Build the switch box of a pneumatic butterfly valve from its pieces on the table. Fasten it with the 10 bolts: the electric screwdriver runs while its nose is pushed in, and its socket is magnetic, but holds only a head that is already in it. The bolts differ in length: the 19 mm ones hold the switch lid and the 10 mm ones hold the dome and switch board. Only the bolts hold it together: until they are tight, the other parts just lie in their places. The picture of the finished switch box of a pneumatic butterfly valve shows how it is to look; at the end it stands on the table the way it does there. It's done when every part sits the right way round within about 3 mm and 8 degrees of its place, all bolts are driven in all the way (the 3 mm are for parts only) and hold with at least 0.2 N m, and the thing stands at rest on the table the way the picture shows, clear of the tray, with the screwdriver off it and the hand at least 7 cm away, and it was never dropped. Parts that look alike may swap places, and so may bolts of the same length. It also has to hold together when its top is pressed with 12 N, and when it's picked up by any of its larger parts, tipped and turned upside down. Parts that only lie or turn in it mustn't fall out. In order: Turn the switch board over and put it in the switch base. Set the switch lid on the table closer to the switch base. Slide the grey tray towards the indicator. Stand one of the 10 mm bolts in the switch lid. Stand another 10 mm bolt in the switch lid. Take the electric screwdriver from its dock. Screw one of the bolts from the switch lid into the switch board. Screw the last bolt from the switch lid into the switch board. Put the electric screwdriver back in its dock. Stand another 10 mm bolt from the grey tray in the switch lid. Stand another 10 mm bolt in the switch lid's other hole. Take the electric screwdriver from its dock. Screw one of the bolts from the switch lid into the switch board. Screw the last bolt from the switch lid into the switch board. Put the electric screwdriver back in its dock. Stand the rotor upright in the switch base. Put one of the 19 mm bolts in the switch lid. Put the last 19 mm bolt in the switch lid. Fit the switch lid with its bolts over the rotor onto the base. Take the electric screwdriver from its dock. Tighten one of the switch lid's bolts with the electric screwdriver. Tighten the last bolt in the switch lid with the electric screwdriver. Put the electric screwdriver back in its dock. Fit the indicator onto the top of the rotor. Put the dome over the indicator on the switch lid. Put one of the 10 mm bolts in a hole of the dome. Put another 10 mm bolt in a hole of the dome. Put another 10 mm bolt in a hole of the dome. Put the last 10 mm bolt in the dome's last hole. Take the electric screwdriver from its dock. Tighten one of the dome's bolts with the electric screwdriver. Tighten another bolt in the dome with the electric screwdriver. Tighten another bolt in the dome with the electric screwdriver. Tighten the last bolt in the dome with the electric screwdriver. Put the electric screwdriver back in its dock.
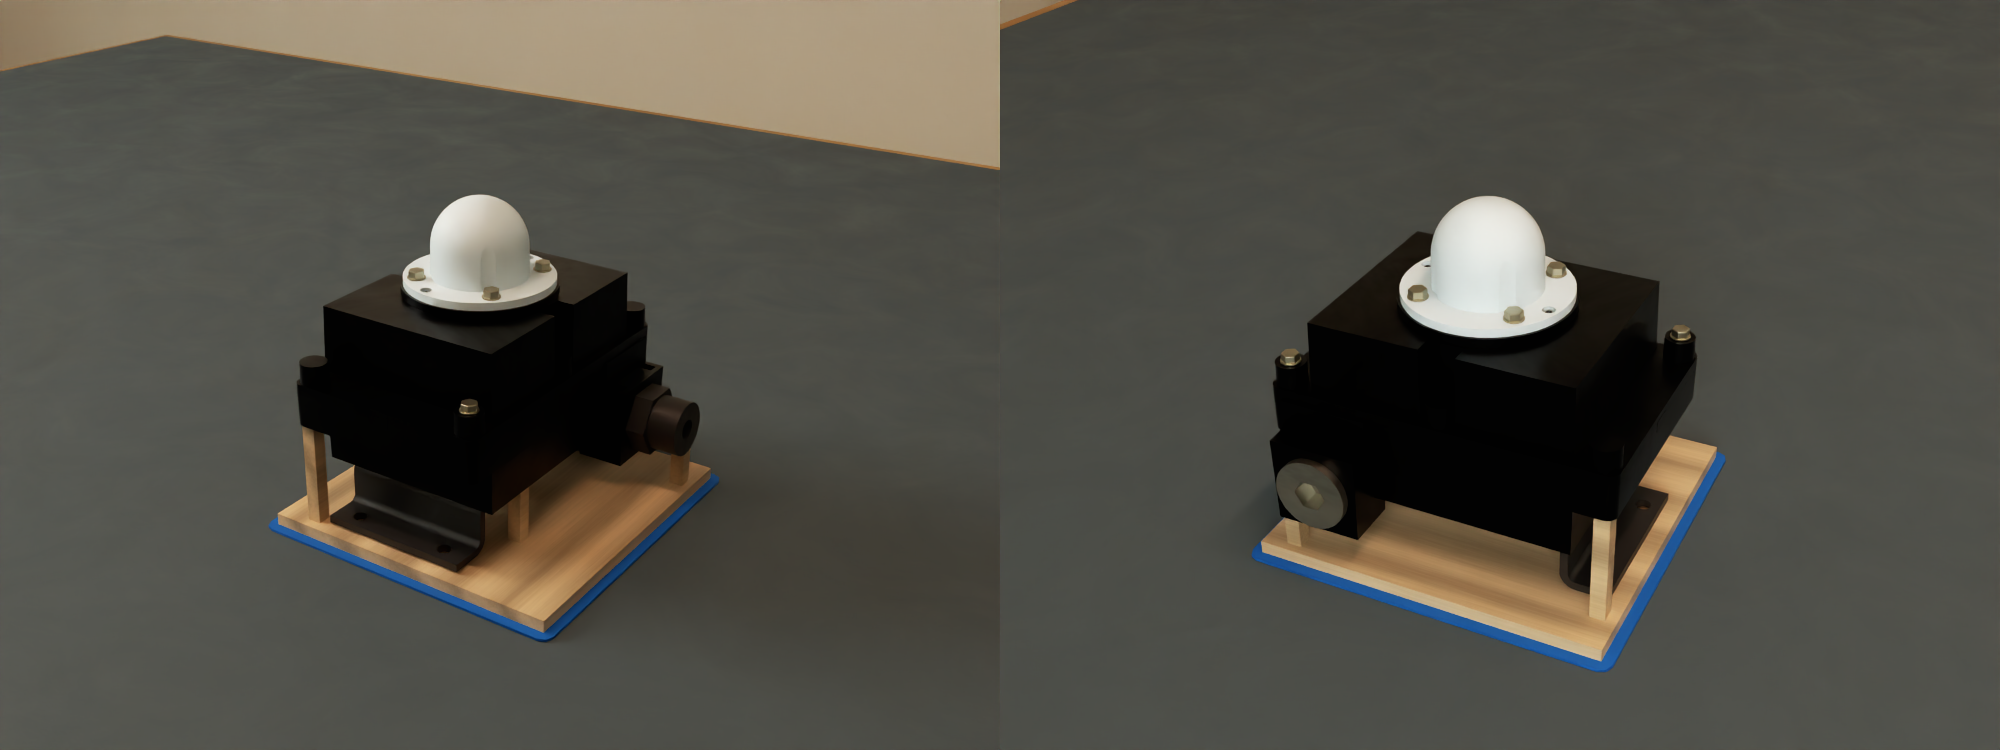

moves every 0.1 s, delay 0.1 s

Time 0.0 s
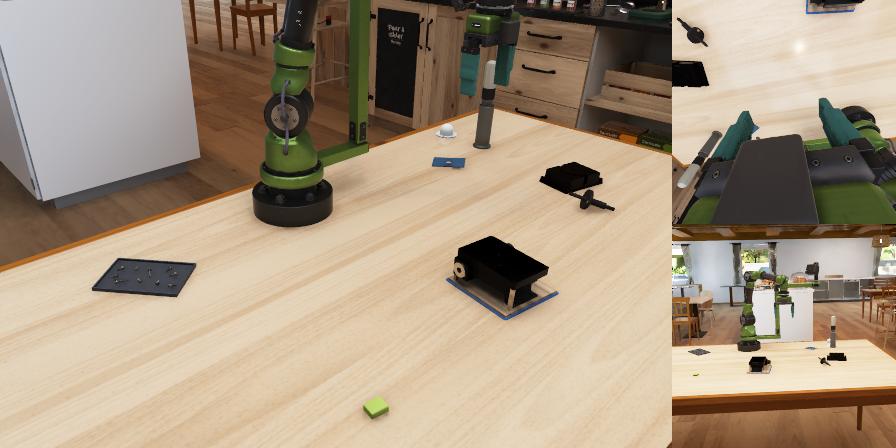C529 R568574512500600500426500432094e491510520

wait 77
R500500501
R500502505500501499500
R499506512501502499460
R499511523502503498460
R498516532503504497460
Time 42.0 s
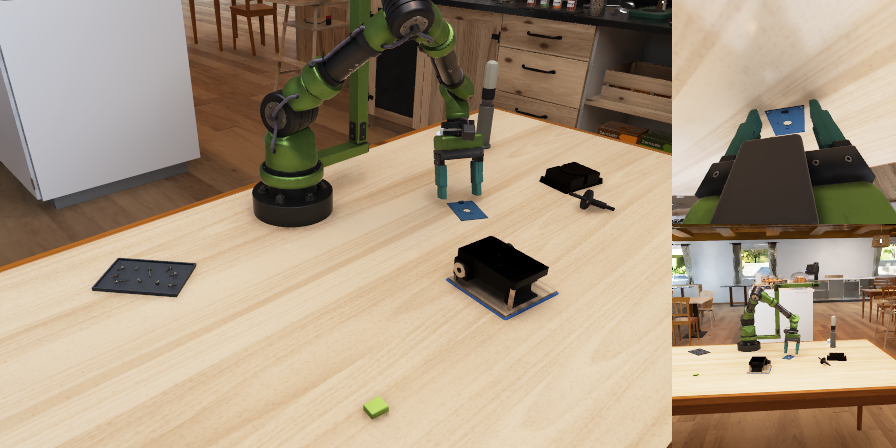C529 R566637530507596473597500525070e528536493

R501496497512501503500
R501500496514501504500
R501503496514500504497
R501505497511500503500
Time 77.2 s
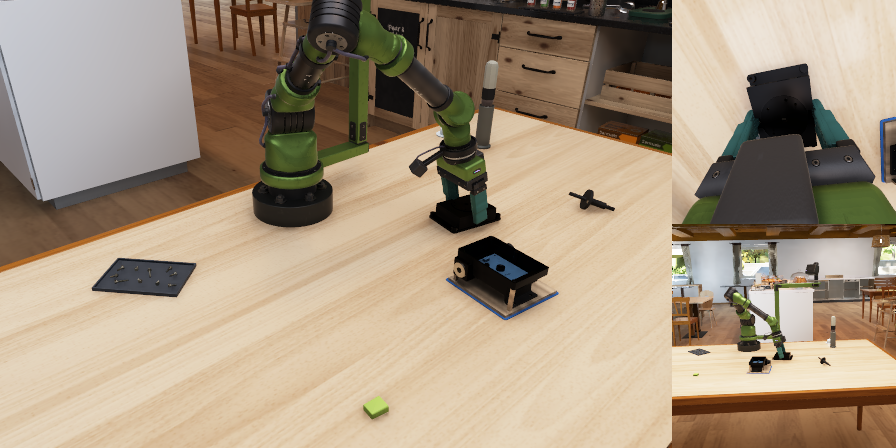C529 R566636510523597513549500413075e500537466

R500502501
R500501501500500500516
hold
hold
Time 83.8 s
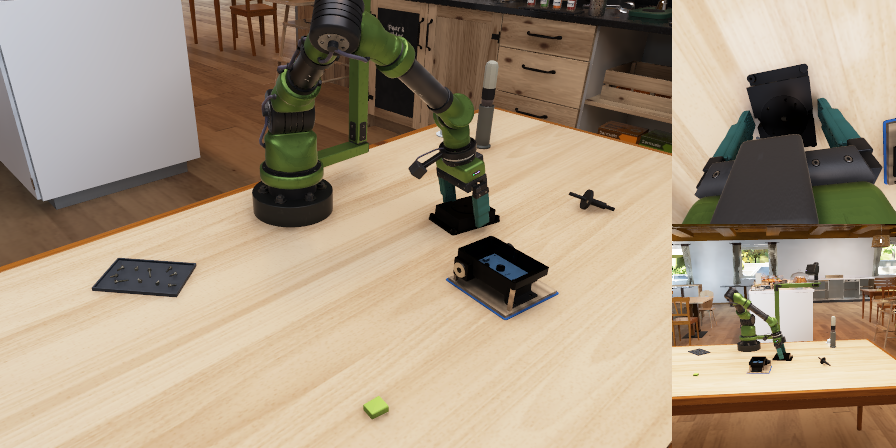C529 R566637510523597513549500413091e500537466

R500488499e492499498
R499483498
R496480493501502501500
R493480485501505502460
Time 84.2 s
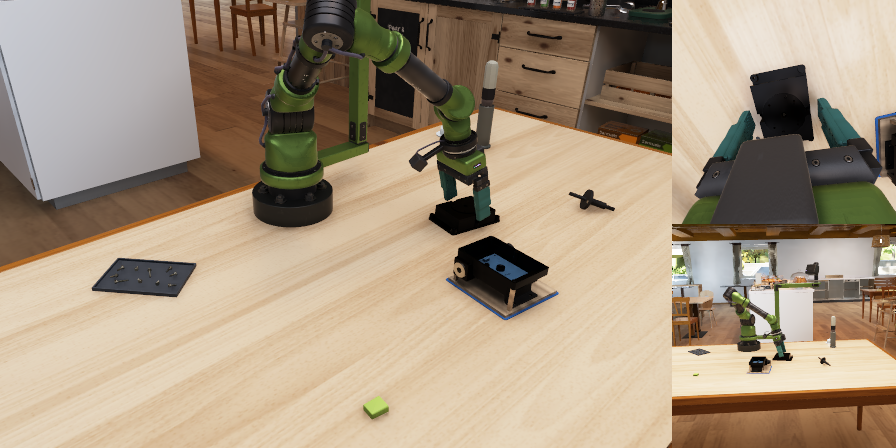C529 R566632509523597513549500413091e497536466

R487483474501509502460
R480486465502512503460
R474489460502514504500e459498497
R471491459502515504460
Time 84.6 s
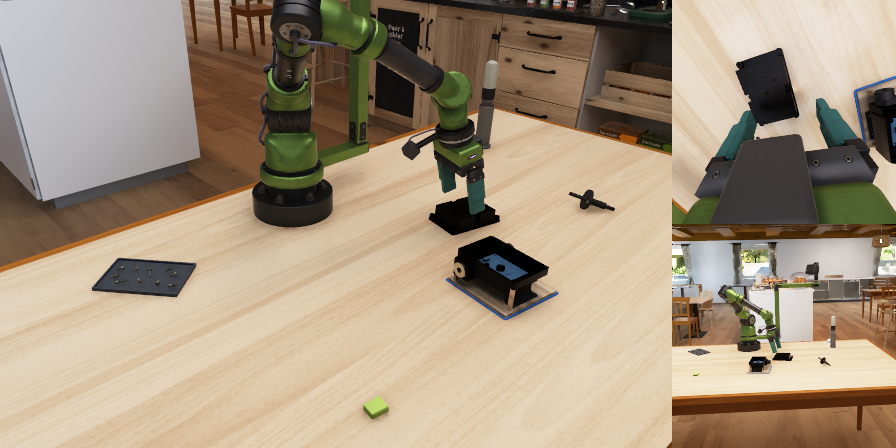C529 R560625499521597512538503407080e484533466

R469493460502515504460
R469493461502514504468
R476495472501511503500
R486498485500506502500
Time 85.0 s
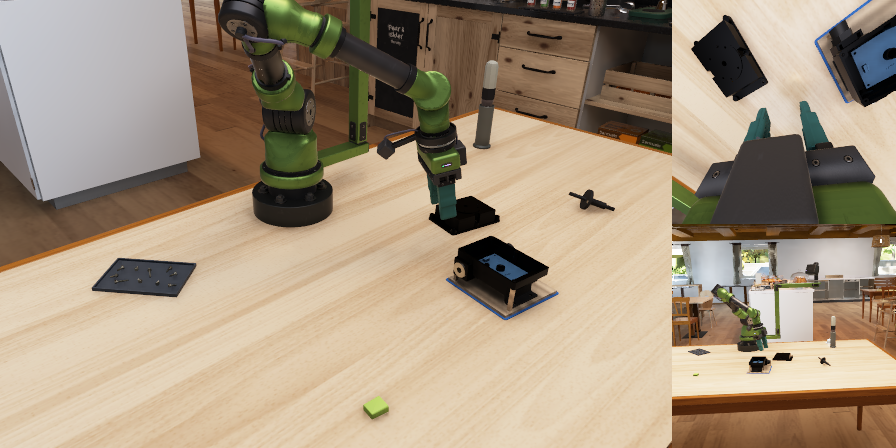C529 R547621481518598511516508402037e467532466

R488502496502502504500e504482519
R489502496502502503500e522459547
R493498489499504500500e525457557
R495496486498505499500e514477537
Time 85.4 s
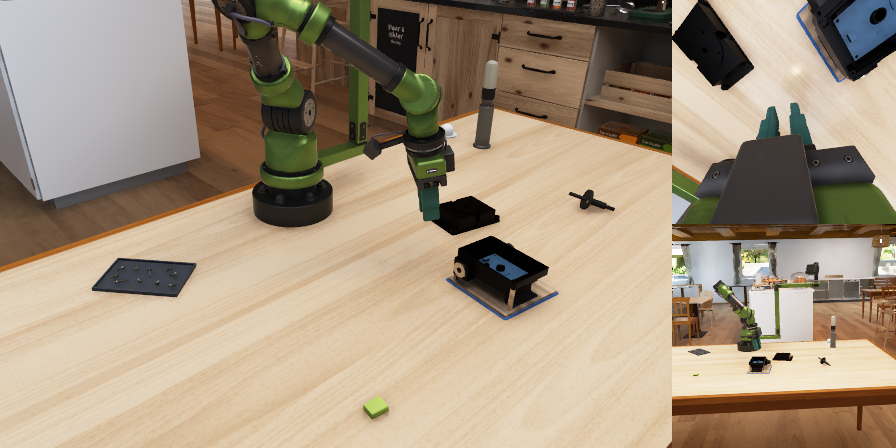C529 R541621477515598512510511401019e467523477

R494497490500504499500
R492499492500503500500e500495509
R490499491500504501500e504493514
R479497483501508502500e509489524
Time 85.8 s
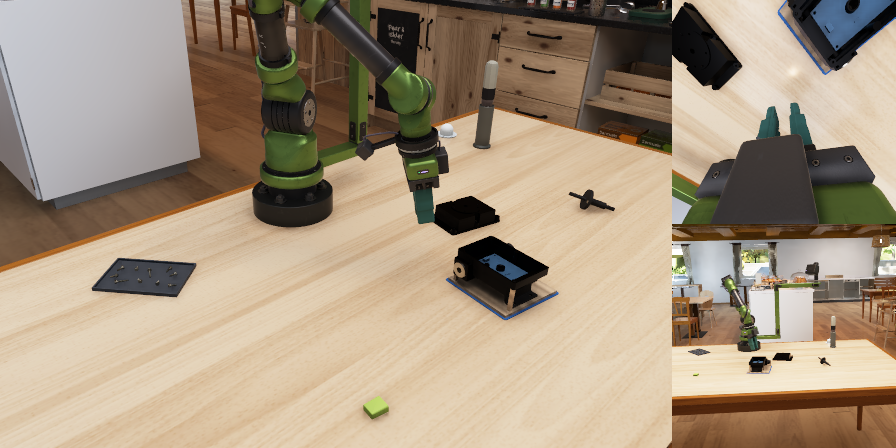C529 R539620472517598510504509400019e470517487

R466495473501512503500
R459495469501514503500
R456496469501515503500
R454496472501515503500e506496514
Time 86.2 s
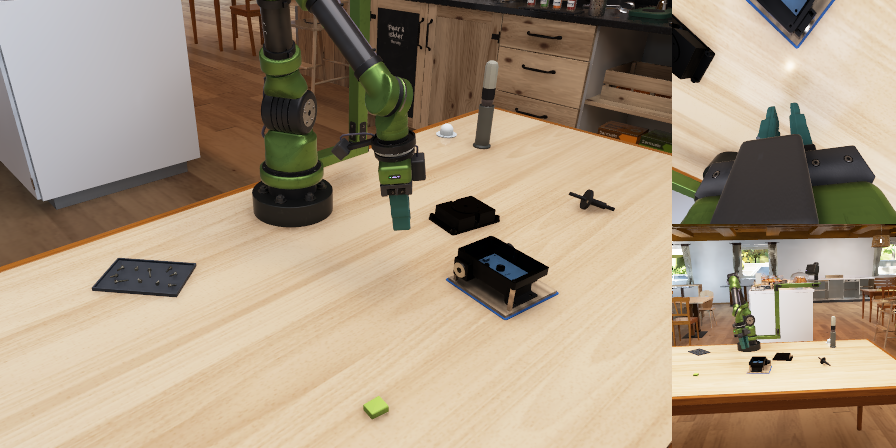C529 R526618462515599508488510401019e473513498

R453495475501515504500e506497511
R453495477501514504500
R452496479500514503500e501499503
R449496482500515503500
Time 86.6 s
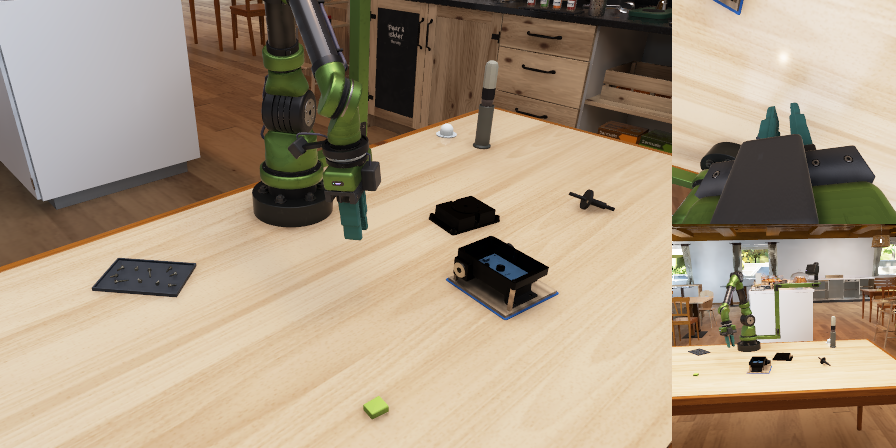C529 R506616450512599507466511407019e474511502

R449496484500515503500e501500501
R448497486500515504500
R450497490500514504500
R448498493500515503500e497501496
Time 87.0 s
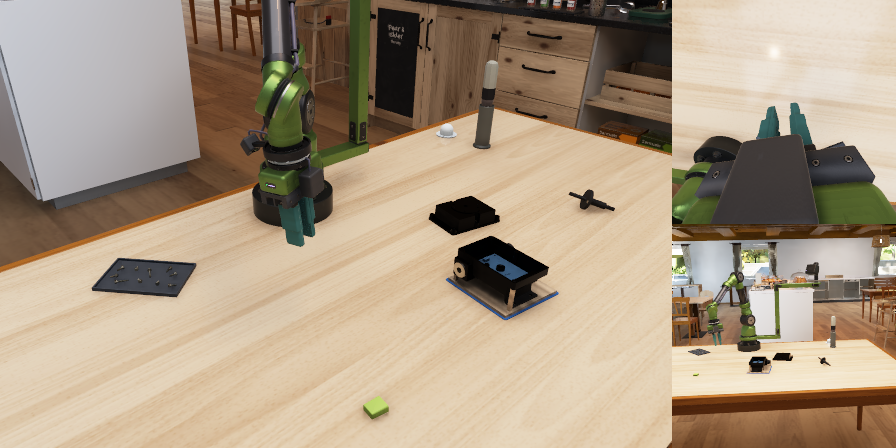C529 R484615443509599505446509416019e474511503

R447498496500515503500
R447498498500515503500
R445498500500515503500e495502494
R446498503500515503500
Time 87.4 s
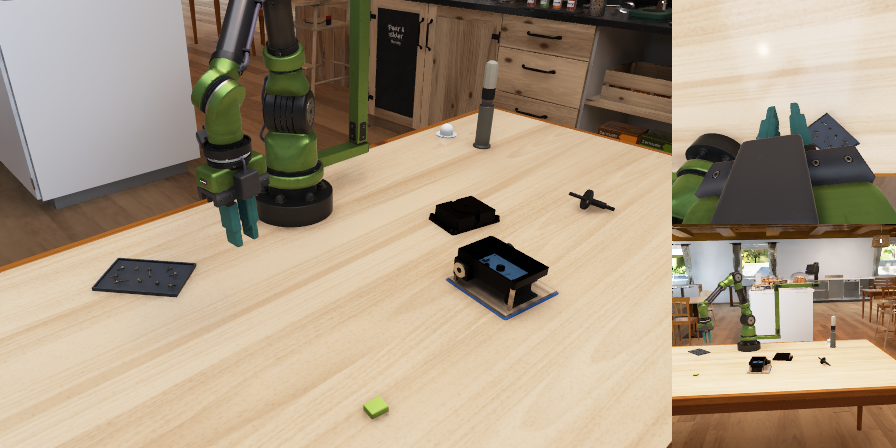C529 R461614441506600503428507431019e472512501

R447498506499515503500
R447499509499516503500e496503492
R449500511499516502500
R455500510499514502500e496504488
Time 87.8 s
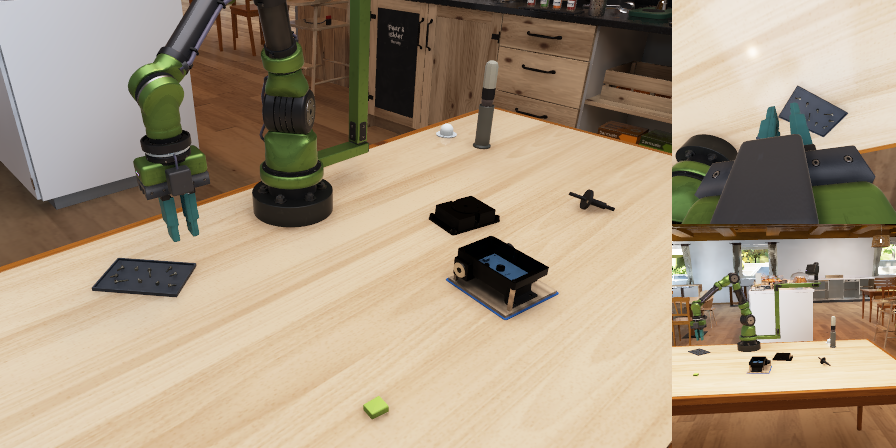C529 R438613443503600502414503449019e469513498

R460502510500512502500
R472501507500508502500
R482501506500505501500
R492500503
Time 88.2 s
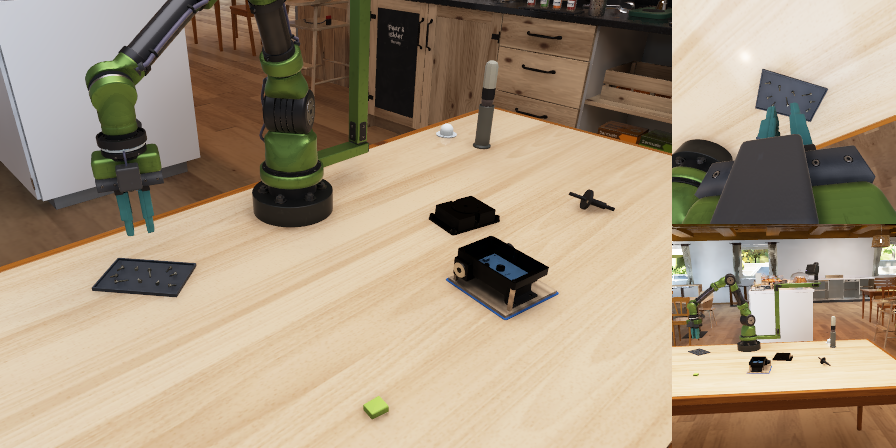C529 R421613447501600501406501465019e467515494

R497500501500501501500
hold
hold
hold
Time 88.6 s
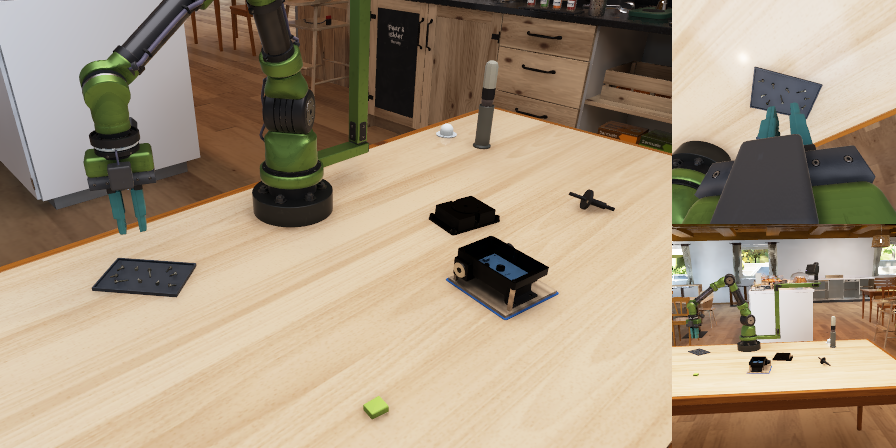C529 R419613448500600500405500467019e466515493

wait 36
R500501500500499500500
R500501499500497500500
R501503498500495500494e502502495
R501506497500491500500
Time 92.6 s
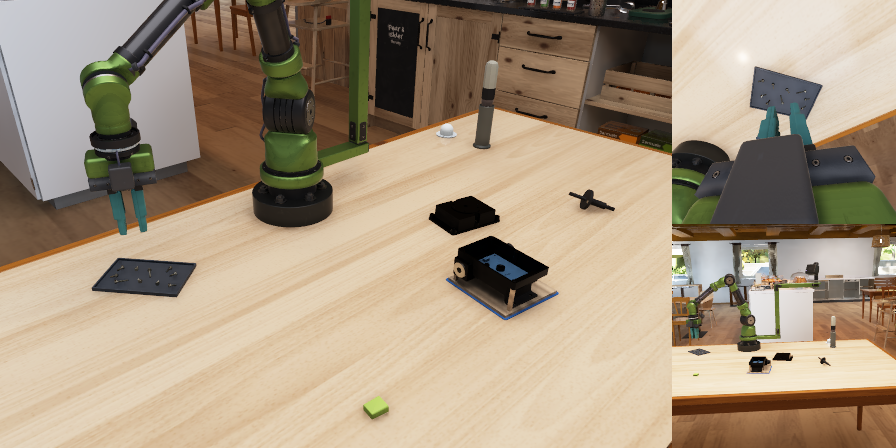C529 R419614448500600500406500465019e466515493

R502508497500487500500e502503492
R501509498500484500504
R502511497499482500500
R502511497499482500500
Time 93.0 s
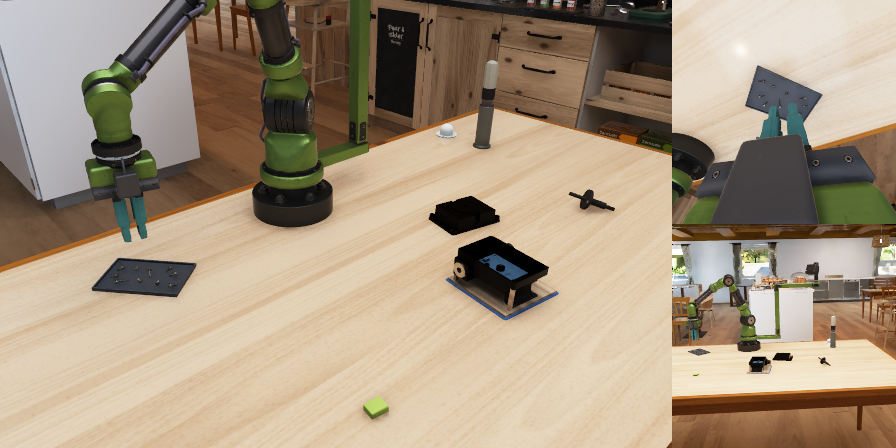C529 R420617446500600501414500449013e467516490

R502511497500482500500e500504491
R503512497500482500500
R503512496500481500500
R502512496500481500500e499504492
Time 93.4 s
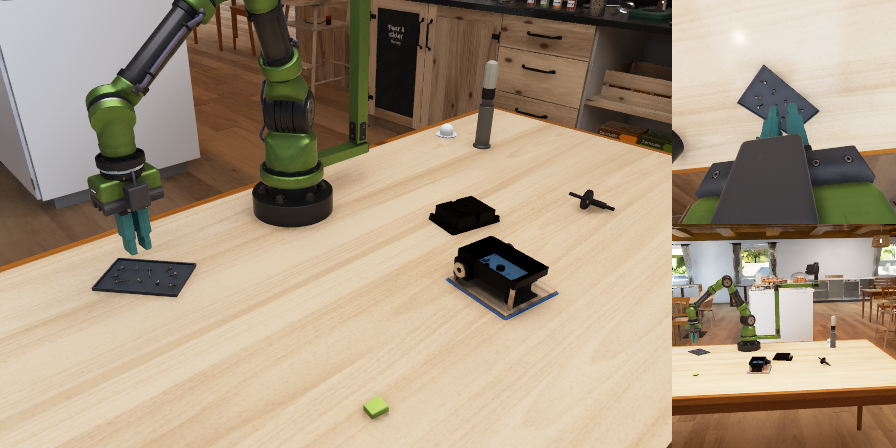C529 R421622445500600500431500428013e466518487

R502511496500482500500
R502512497500482500500e500505491
R501512497500482500500
R502513497499482500500
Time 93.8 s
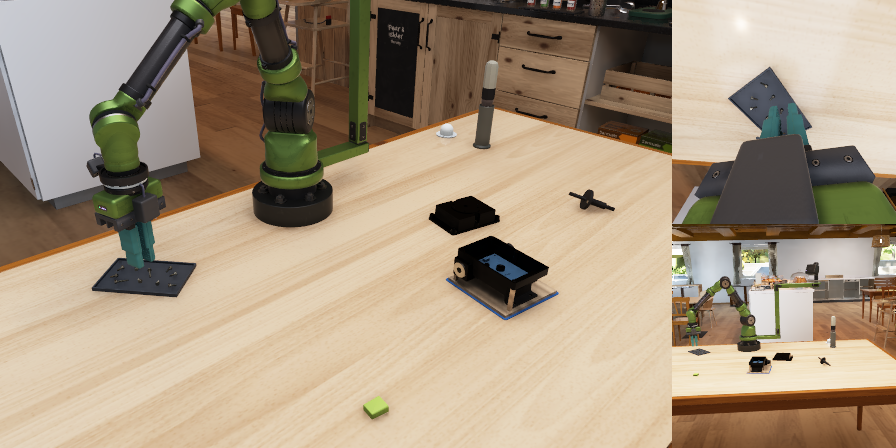C529 R422627444500600501454501411013e466520483

R502514496499482500500e499506491
R502515496500483500500
R502514497500486500500
R501513498500490500500
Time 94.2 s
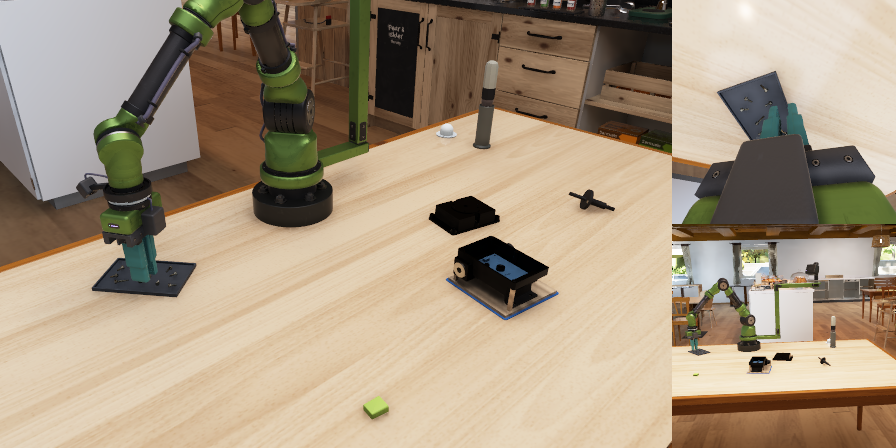C529 R423633442500600500479500402013e465522479

R501511499500494500500
R499507500
R500504500500499500500
hold
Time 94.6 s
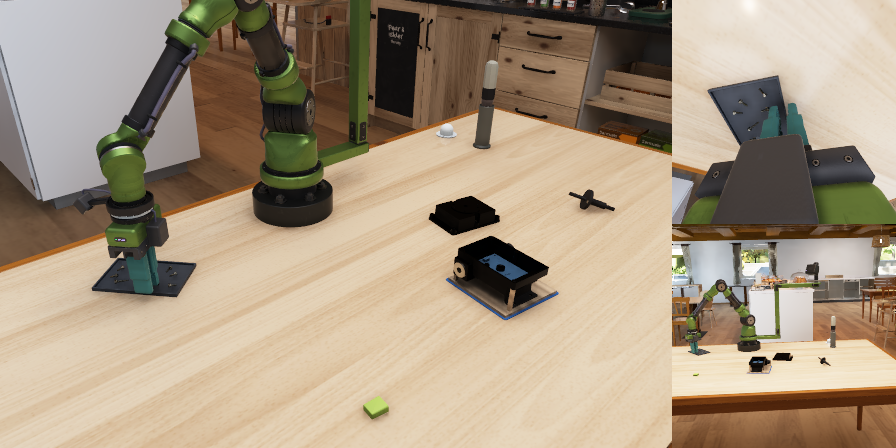C529 R423638442500600500489500401013e463524477

hold
R500500500
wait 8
R500501500
R500502500
R500503500
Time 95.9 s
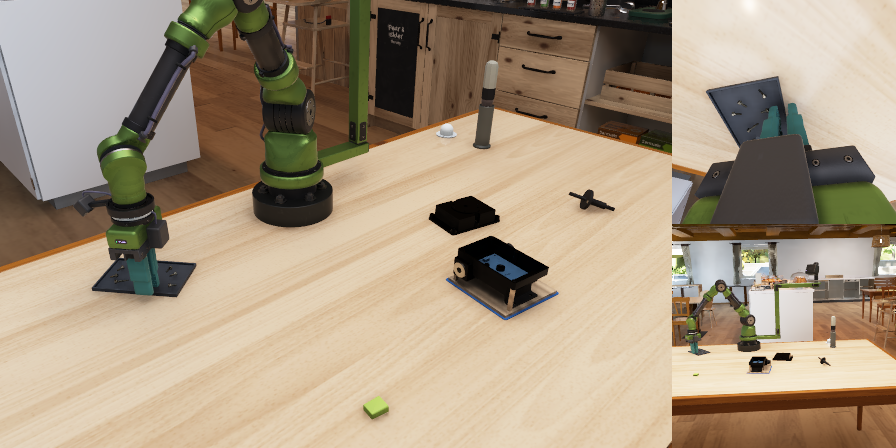C529 R423638441500600500489500401013e462524477

R500504500
R500504500
R500504500
hold
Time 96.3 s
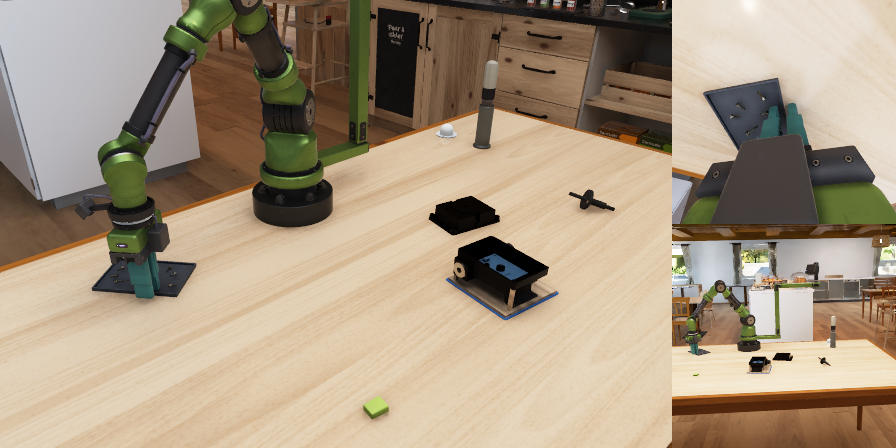C529 R423640441500600500489500401013e462525476

R500502501
R500502501500500500487
hold
hold
hold
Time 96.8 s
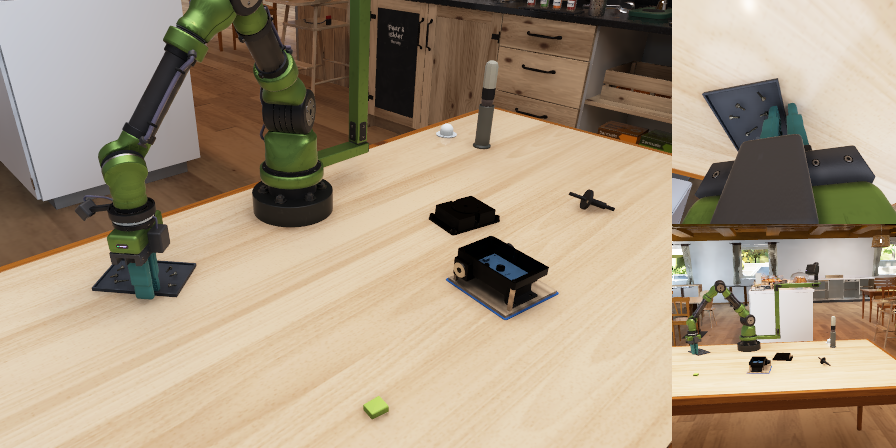C529 R423640442500600501489501401010e462525476

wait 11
R501502500
R502501498
R506501496
R510501493
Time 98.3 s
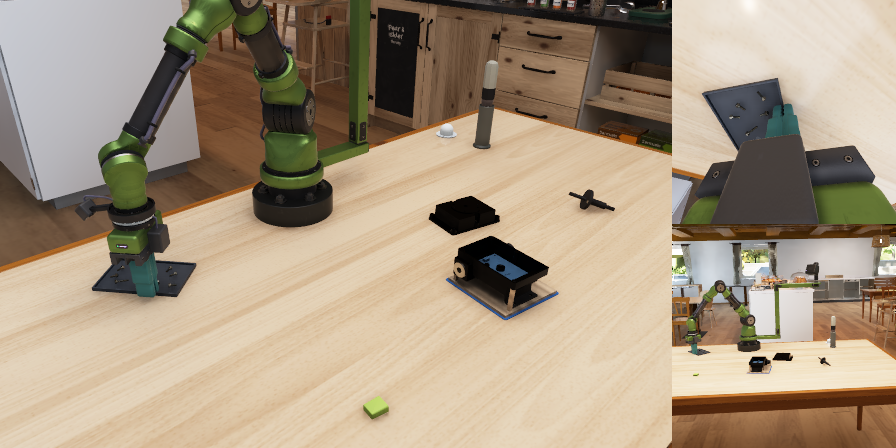C529 R423640441500600501489501401003e462525476

R516500488
R520500484
R522500482e514502494
R525500480
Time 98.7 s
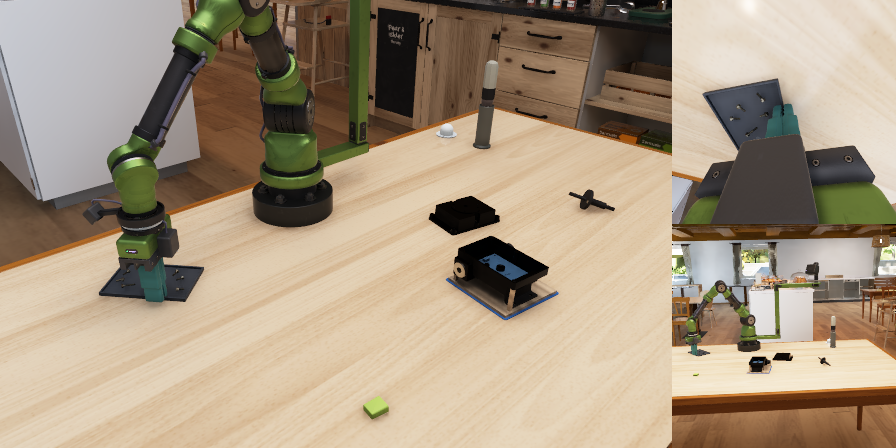C529 R428640438499600501490501401003e465525475

R529501478
R532501477
R535501475
R536501474
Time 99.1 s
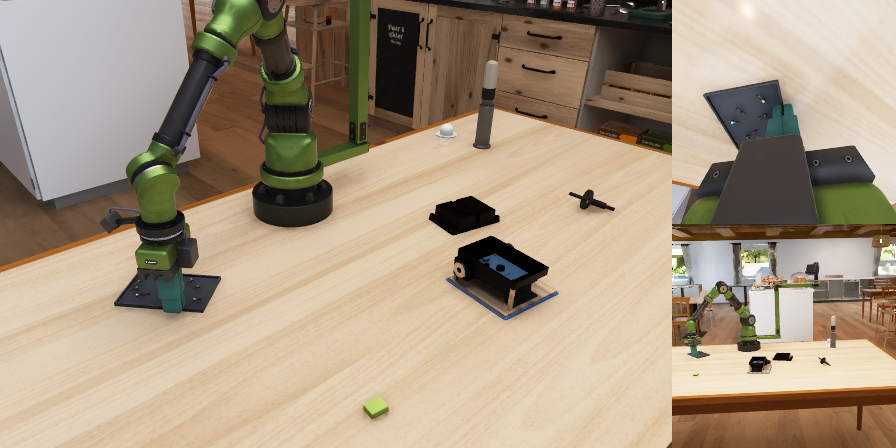C529 R438640430499600501490501401003e471526472

R534501475
R534500476
R534500476
R534500476
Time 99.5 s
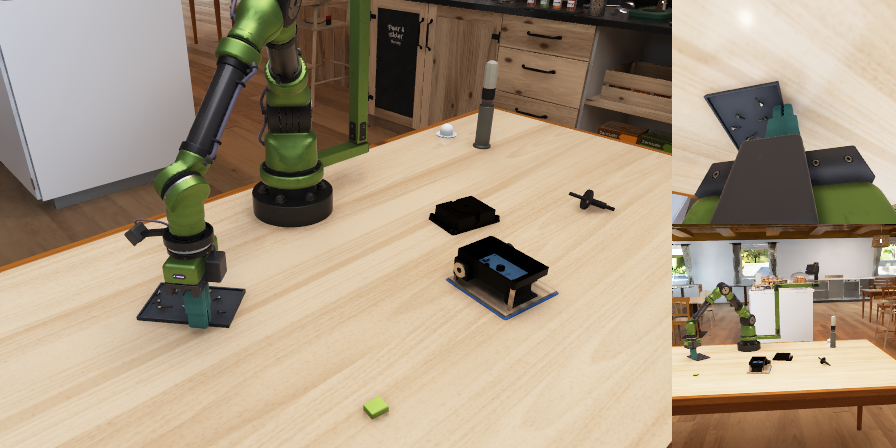C529 R450640421499600501489501401003e477528470

R533500476
R534499475e518508493
R530499477
R531500478
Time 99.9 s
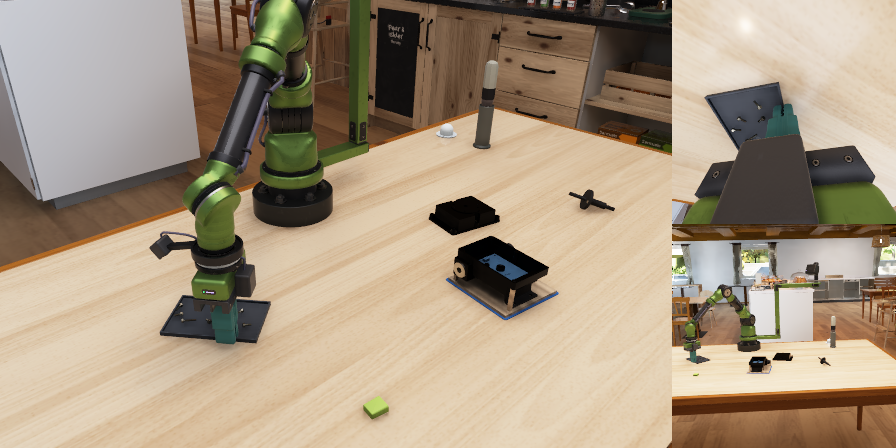C529 R463640412499600501490501401003e483531467

R527500481
R527500482
R522500485
R519499487
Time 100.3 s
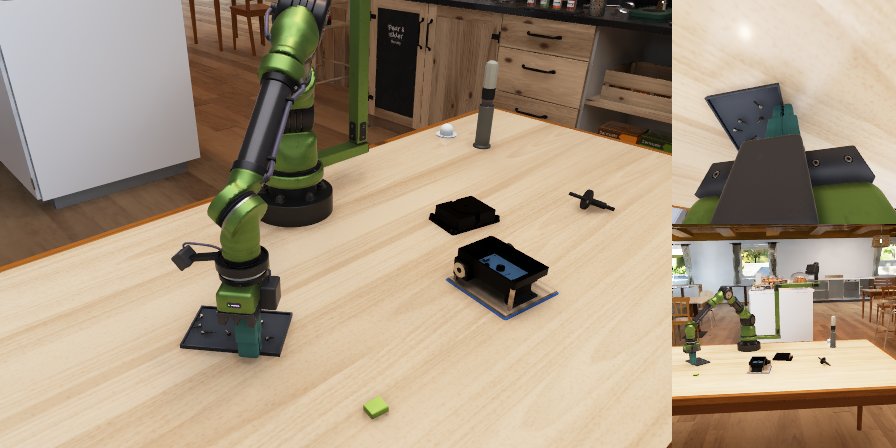C529 R472640405499600501490501401003e488535465

R514499490
R511499492
R509499494499500499515
R506499496499500499510
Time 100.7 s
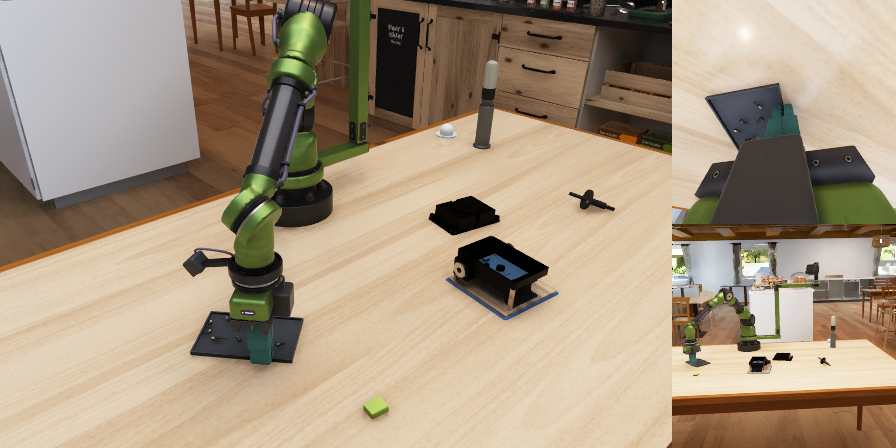C529 R475640403499600501490501401003e490537463

R505499497
hold
hold
hold
hold
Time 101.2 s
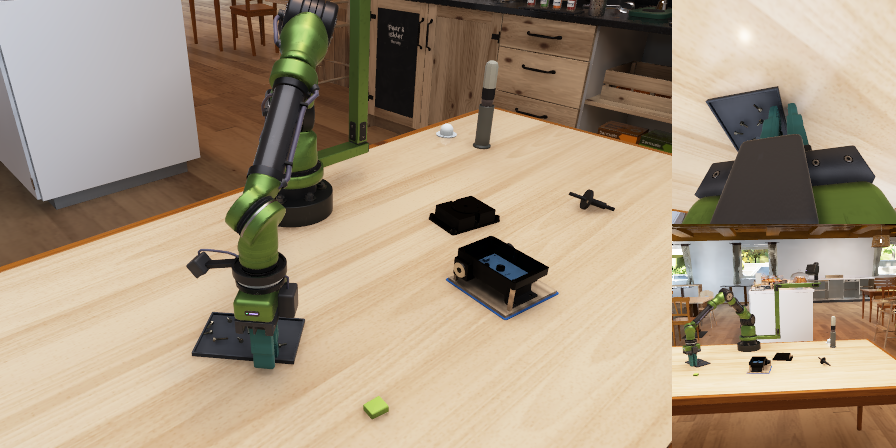C529 R477640402500600500490500401013e490537463

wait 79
R500498500
R500495500
R500491500
R501488501499499502500
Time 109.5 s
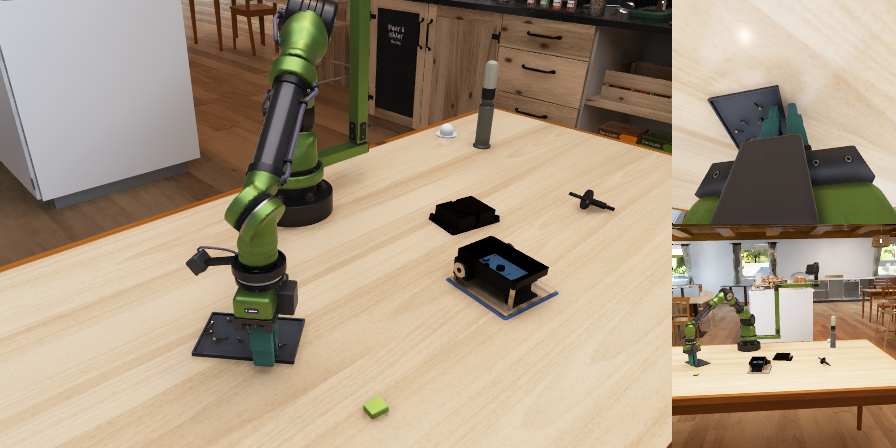C529 R477638402500600500490500401013e490536463

R503486504498497505500
R505486508498496507506
R507487510497494510500
R508489512496492513500
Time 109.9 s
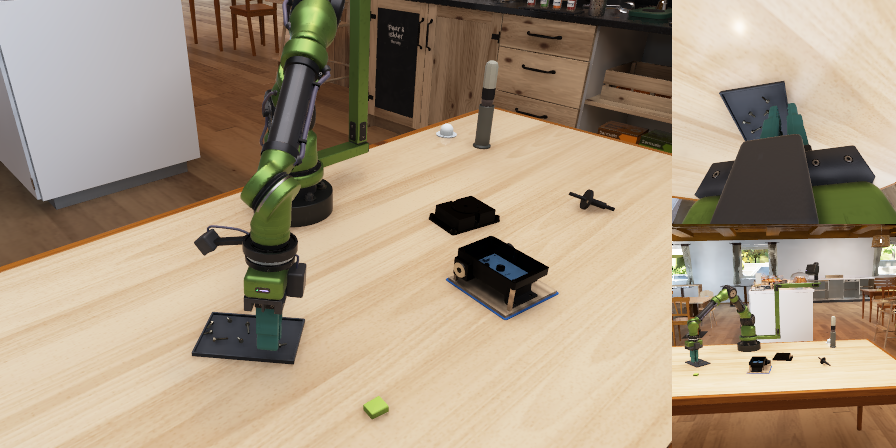C529 R478633404492600497495497400013e493532468

R510492513497491515500
R510494513498491516500
R510495513498492516500e531500520
R511495514498492516500
